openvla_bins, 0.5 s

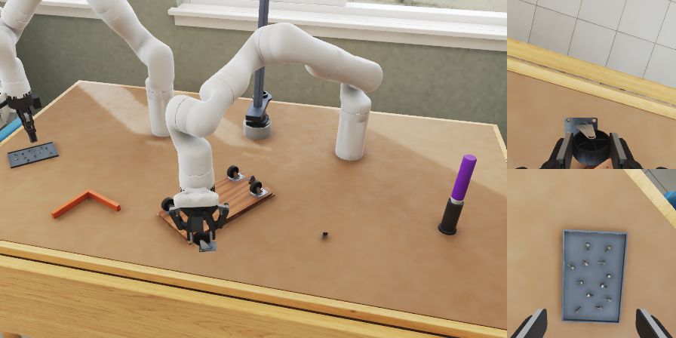R -722 -118 1522, -1 82 58, -54 -49 69, 85. L -122 149 1099, -1 82 58, -100 4 -6, 38. Camera 868, 0 -82 -57

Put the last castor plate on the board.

128 128 128 128 128 128 255 104 95 174 128 54 78 75
